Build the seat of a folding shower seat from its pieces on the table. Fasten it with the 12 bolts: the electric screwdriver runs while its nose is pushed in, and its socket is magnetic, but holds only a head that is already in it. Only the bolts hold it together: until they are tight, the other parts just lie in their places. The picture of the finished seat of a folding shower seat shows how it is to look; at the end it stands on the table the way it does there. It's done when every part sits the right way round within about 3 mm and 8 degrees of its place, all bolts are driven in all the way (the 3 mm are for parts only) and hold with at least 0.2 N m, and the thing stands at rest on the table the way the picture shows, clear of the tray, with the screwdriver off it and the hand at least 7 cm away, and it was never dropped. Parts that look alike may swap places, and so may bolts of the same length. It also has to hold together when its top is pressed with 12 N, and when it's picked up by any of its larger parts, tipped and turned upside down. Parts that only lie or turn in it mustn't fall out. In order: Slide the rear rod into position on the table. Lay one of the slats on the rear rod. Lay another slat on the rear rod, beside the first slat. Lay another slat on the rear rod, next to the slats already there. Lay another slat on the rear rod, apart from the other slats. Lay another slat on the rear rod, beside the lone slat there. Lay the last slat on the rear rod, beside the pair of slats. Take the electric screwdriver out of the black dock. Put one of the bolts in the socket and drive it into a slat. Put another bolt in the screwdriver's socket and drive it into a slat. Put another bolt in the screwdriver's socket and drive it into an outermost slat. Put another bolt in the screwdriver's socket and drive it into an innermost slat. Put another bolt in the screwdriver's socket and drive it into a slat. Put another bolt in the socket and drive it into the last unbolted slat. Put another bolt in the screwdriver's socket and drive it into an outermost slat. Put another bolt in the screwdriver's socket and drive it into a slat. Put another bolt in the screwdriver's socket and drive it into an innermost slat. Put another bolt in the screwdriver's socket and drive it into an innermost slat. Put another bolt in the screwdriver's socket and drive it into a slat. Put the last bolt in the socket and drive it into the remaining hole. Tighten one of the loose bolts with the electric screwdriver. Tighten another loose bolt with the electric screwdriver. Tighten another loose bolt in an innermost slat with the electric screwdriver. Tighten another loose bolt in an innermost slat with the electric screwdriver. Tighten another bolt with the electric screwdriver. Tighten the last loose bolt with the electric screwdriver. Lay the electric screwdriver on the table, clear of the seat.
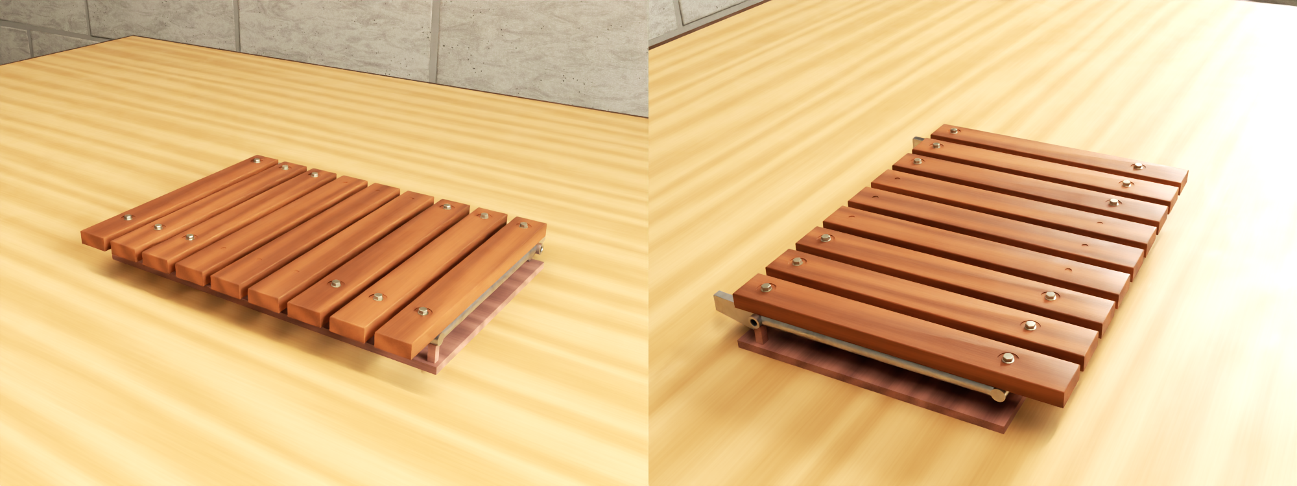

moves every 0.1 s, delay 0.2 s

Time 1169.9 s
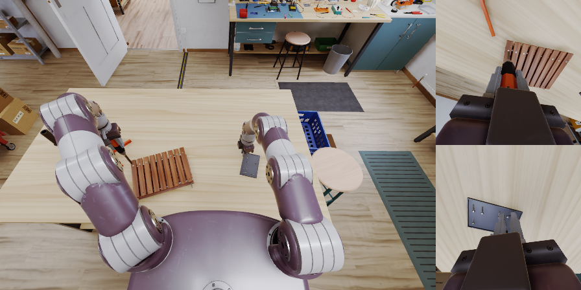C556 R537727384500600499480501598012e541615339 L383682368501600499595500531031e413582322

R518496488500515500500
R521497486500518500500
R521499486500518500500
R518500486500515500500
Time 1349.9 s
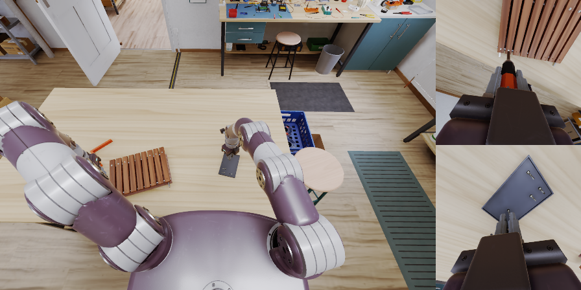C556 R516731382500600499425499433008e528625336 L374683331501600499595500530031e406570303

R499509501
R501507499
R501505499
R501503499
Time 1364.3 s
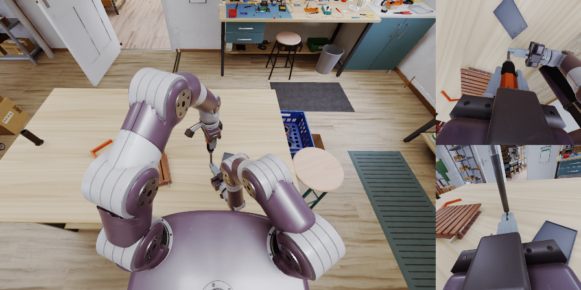C556 R491710359452512587587500549002e515634315 L492665360499600498526499404031e473559313

L500499499500476500500
L500499499500453500500
L500498500500447500500
L500499500500447500500
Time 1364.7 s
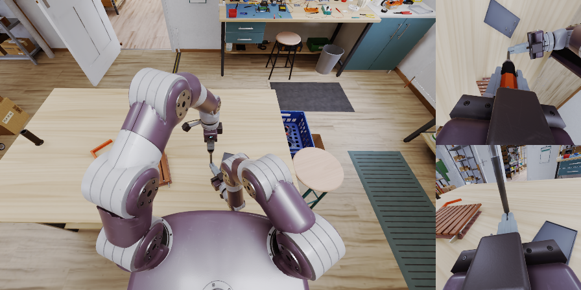C556 R491710359452512587587500549001e515634315 L492665360499600499516499401031e473559313

L500499500500449500500
L500498499500464500500
hold
hold
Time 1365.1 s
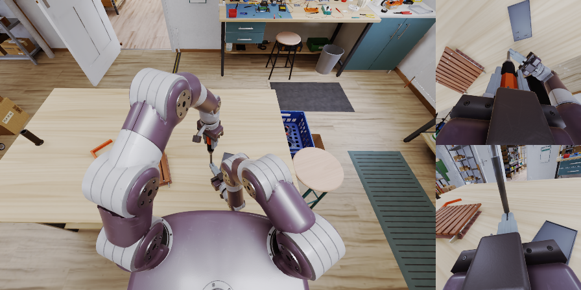C556 R491710359452512587587500549001e515634315 L492665360499600499582500443031e473559314

L500499499500500500500
hold
hold
hold
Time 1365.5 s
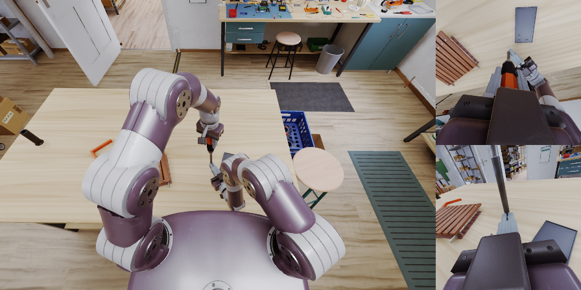C556 R491710359452512587587500549002e515634315 L492665360499600498589500454031e473559314

hold
L500498499
L500497499
L500496499
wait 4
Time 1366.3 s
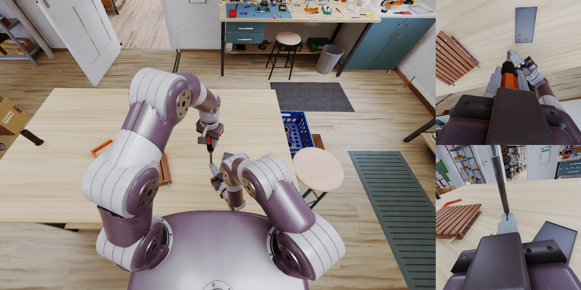C556 R491709359452512587587500549002e515634315 L492665360499600498589500454031e473559314

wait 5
R500500499500500500518
hold
hold
hold
L501499498500499500500
hold
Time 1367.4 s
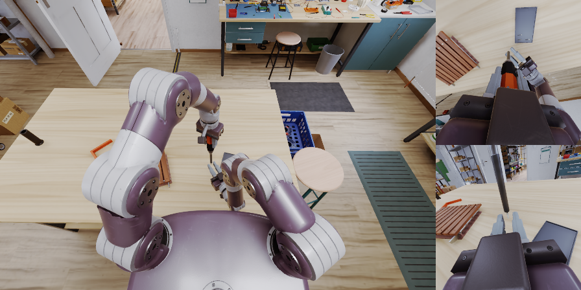C556 R491710359452512587587500549020e515635315 L492665360499600498589500454031e473559314

R501499497 L500498499
R503499494
R505499492499500500500
R507499491497501501500 L499496498
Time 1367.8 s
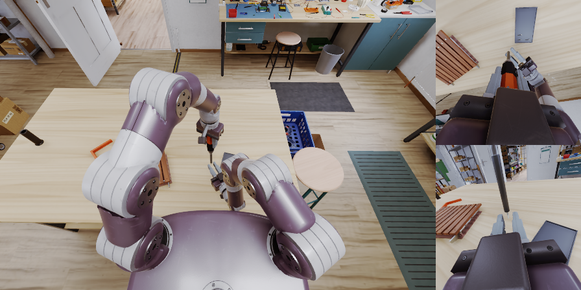C556 R491710359452512587587500549020e515635315 L492665360499600498589500455031e473559314

R509502493494503503492 L495494497
R511505498488505506500 L488495496501498500500
R510507505483507509500 L479497494500496500500
R507509514478509512500 L469499492500495500500
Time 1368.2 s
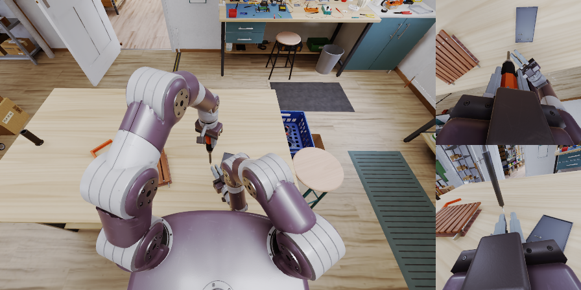C556 R495711356454519587589510545012e516632316 L489663359499600499590500456031e471558313

R506510519475511513500 L461501491500494500500
R506510518473513513500 L457503490500493501500
R506508516473514513500 L455505488500492501500
R505507513474515514500 L454505487500491500500
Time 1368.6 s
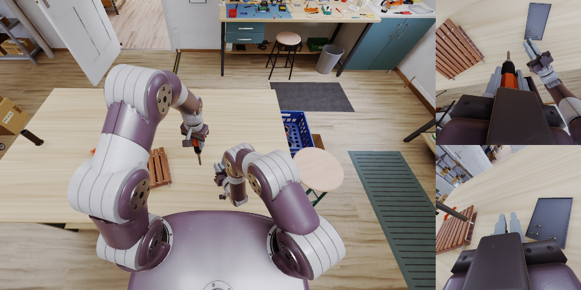C556 R498715363461539584590537525012e517626319 L475664357500600499593500463030e465555311

R505507509474516514500 L454505486499491501500
R506507507474518512500 L454505487499490501500
R508509506475519510500 L454506489500490501500
R508512504476520509500 L455506489500490501500
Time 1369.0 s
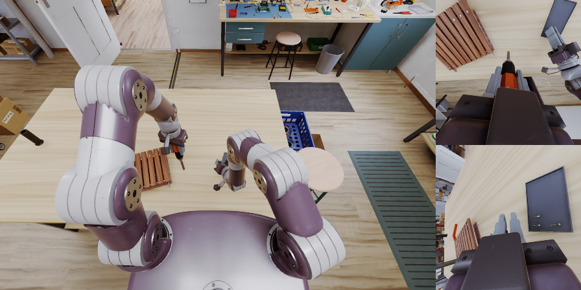C556 R501719368471565570578558478012e519612325 L453668351501600499598499478031e452554310

R508512502477521508500 L456505488500489501500
R509507500477523507500 L456506487500489501500
R509501498478524506500 L456506487500489501500
R508497498479524505500 L456505488500489501500
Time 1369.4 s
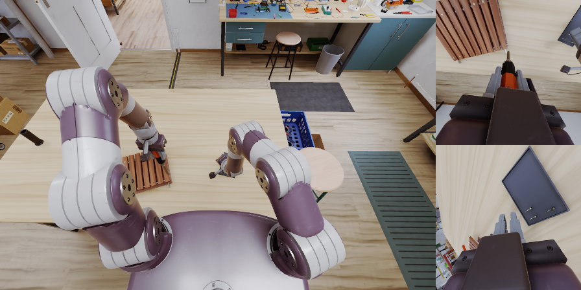C556 R504724370480584551556552435012e521607328 L433671346501600499600499494031e441555309

R508495497479525504500 L456505489500489500500
R508493496480526502500 L455506489500489501500
R508491495481525501500 L455507488499490501500
R507488494481525500500 L455507488500491501500
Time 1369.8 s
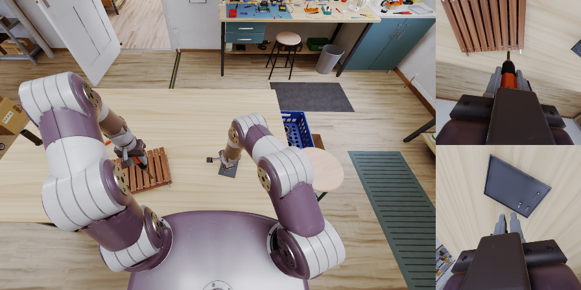C556 R508722369490596528521529407012e522602330 L413675342501600499599499511030e429558308

R508489494483524498500 L455506488500491501500
R507499495487519497500 L457506488500491501500
R505508496491514497500 L461507489500493501500
R503514497494508498500 L467508492500495501500
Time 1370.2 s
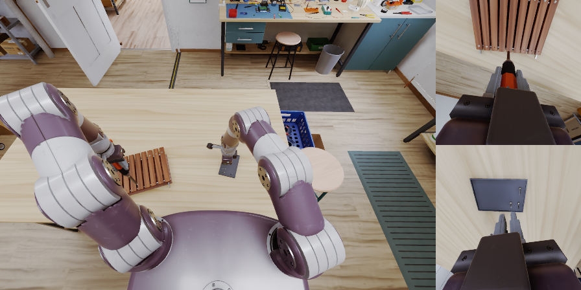C556 R511719367498600505487505401012e523600332 L393679337502600499597499525031e417564306

R502514498497504500500 L476507494500496501500
R502511499 L487505496
R502507500 L495502497500499501500
L499500498
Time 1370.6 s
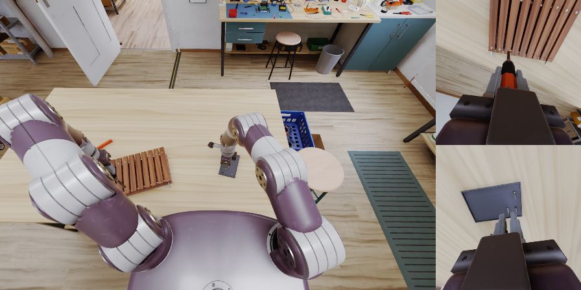C556 R511725366499600499478499402012e523607333 L382683334501600499595499531031e411568305

R500500499
R500499499
hold
hold
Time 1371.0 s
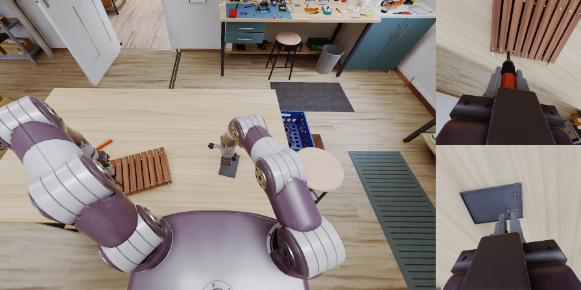C556 R511726366499600499478499402012e523608334 L382683334501600499595500531031e410569305

hold
hold
hold
hold
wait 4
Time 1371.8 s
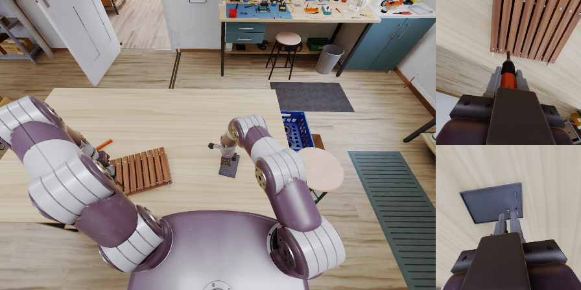C556 R511726366499600499479499402012e523608334 L382683334501600499595500531031e410569305

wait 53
R500501499501500501497
R497505499501499504506
R494510500501498508500
R491515501502498512500
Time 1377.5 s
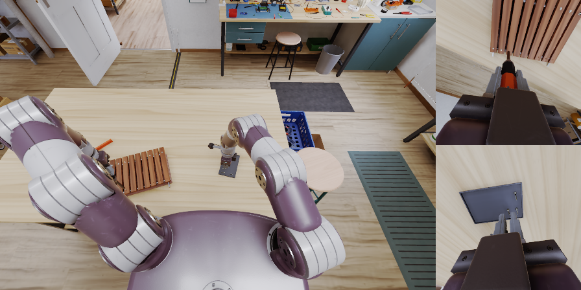C556 R511727366498600500479499402008e523609334 L382683334501600499595500531031e410569305

R490517501503498513500
R493514501503499509500
R497510499502499505500
R499507499
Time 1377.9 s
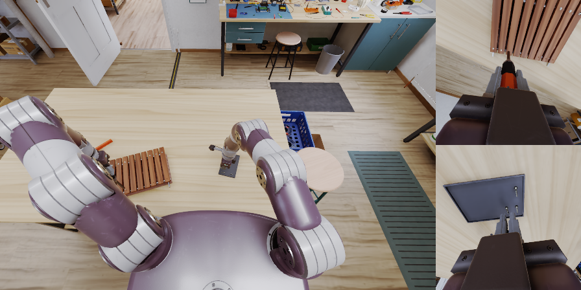C556 R506734367482598502482499402008e527616333 L382683334501600499595500531031e410569305

R500505499500500501500
R501504499
R502502500
hold
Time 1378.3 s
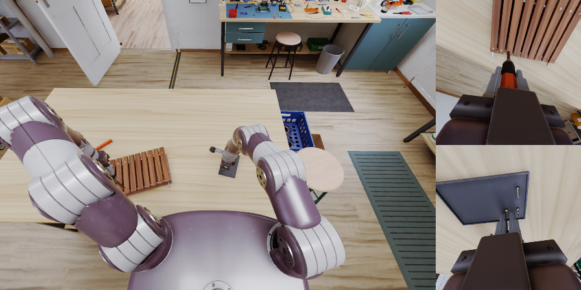C556 R506737367479598503483499402008e527620333 L382683334501600499595500531031e410569306

hold
hold
hold
hold
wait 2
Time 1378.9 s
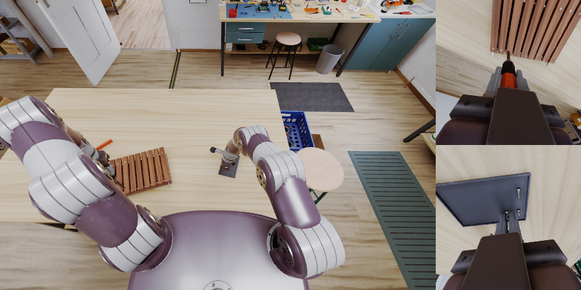C556 R506738367479598503483499402008e527620333 L382683334501600499595500531031e410569305

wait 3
R501500499
R501501499500500500497
hold
hold
R501500499500500501497
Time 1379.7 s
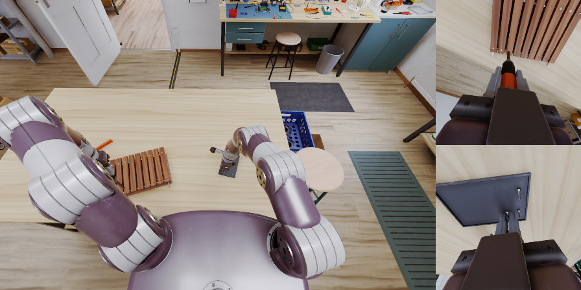C556 R506738368479598503483499402002e527620334 L382683334501600499595500531031e410569306

hold
hold
R501500498500500500505
hold
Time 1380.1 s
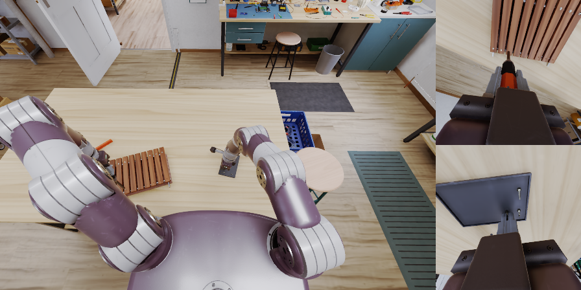C556 R506738368478598503483499402002e528620333 L382683334501600499595500531031e410569306

hold
hold
hold
hold
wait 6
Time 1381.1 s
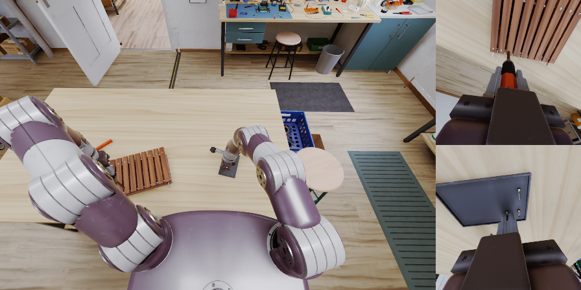C556 R506738367478598503483499402002e528620333 L382683334501600499595500531031e410569306

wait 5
R501499499
R502496499
R503493499
R504493498
R505496498
R505500498
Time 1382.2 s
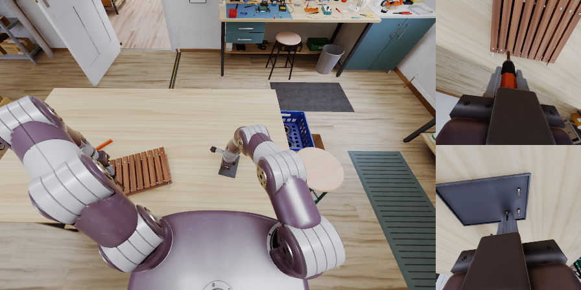C556 R506736367478598503483499402002e528618333 L382683334501600499595500531031e410569305

R503503500
R501504500
R501504499
hold
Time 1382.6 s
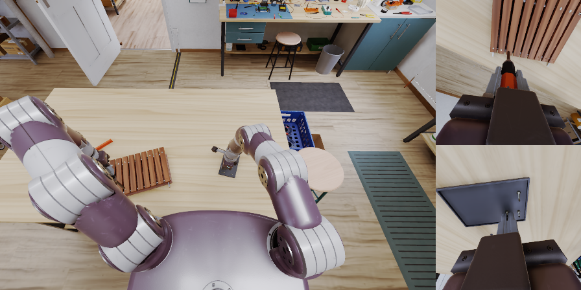C556 R508737367478598503483499402002e529619334 L382683334501600499595500531031e410569306

R501500498501500500514
R501499498500500500507
hold
hold
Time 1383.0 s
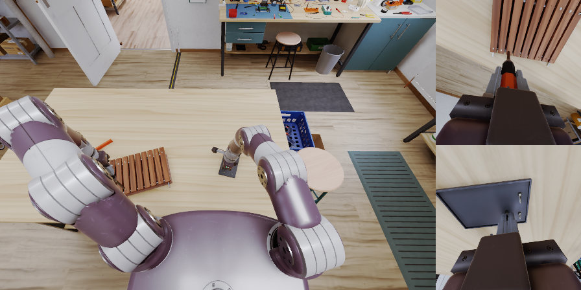C556 R508737367479598503483499402016e529620334 L382683334501600499595500531031e410569306

hold
hold
hold
hold
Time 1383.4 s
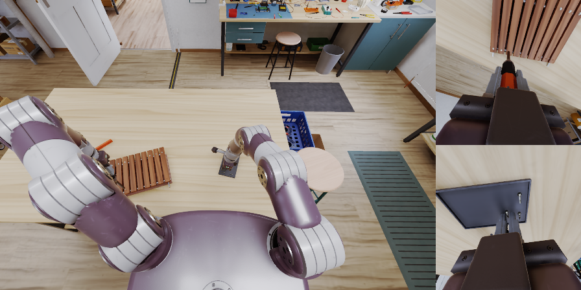C556 R508738367479598503483499402008e529620333 L382683334501600499595500531031e410569305

hold
R501498499
R501496499501500500504
R502492498500500498500
R504487498499500496500
R508483498499500493500
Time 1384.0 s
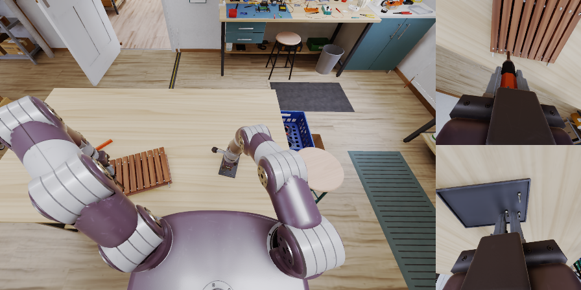C556 R508736367480598503483499402012e528618334 L382683334501600499595500531031e410569305

R511479498498500489500
R511480497498500488500
R509485498499500490500
R506491498499500494500
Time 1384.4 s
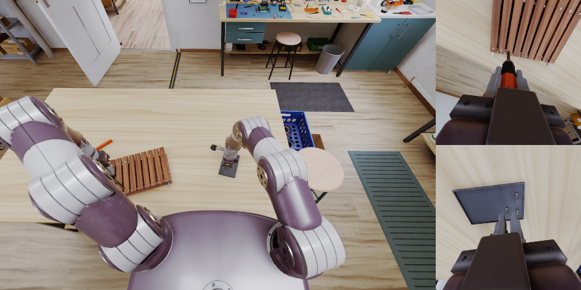C556 R512728366494600501482500402012e525609334 L382683334501600499595500531031e410569305

hold
hold
hold
hold
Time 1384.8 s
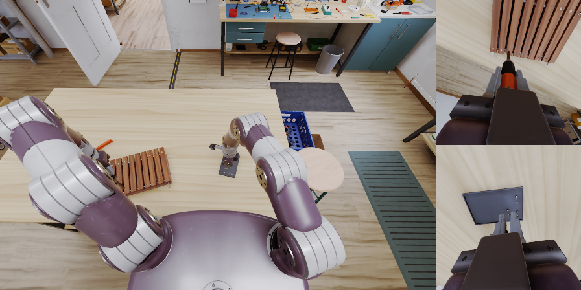C556 R513726366499600500482500402012e524607334 L382683334501600499595500531031e410569305

hold
hold
hold
hold
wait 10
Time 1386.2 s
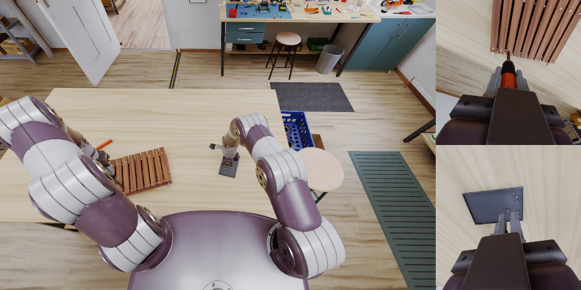C556 R513726366499600500482500402012e524607334 L382683334501600499595500531031e410569305

hold
hold
hold
hold
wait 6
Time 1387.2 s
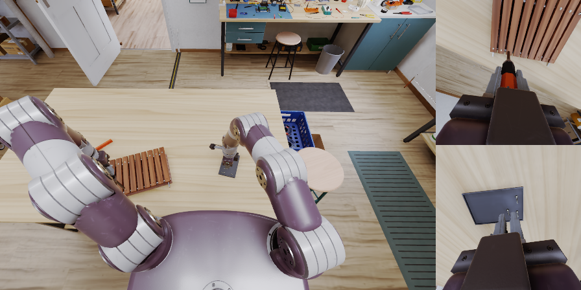C556 R513726366499600500482500402012e524607334 L382683334501600499595500531031e410569305

hold
hold
hold
hold
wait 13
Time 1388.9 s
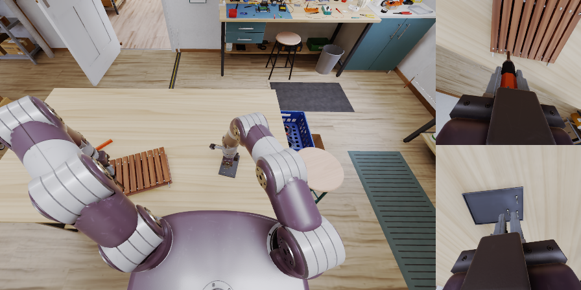C556 R513726366499600500482500402012e524607334 L382683334501600499595500531031e410569305

hold
L502498499
L503498498
L504499497
hold
L503500498
L502500499
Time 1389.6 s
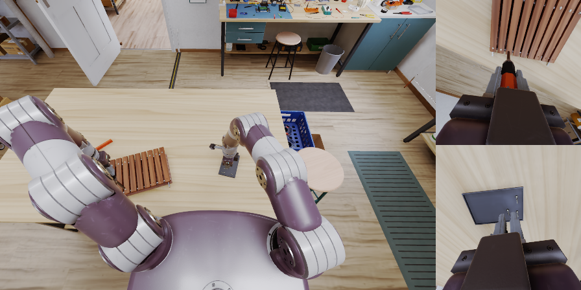C556 R513726366499600500482500402012e524607334 L383684333501600499595500531031e410569305

L502500499
L502500499
L502500499
L501500499
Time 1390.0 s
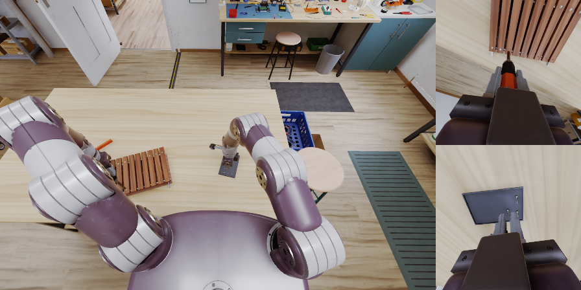C556 R513726366499600500482500402012e524607334 L383684333501600499595500531031e410569306

L501500499
L501500499
L500500498
L500500498
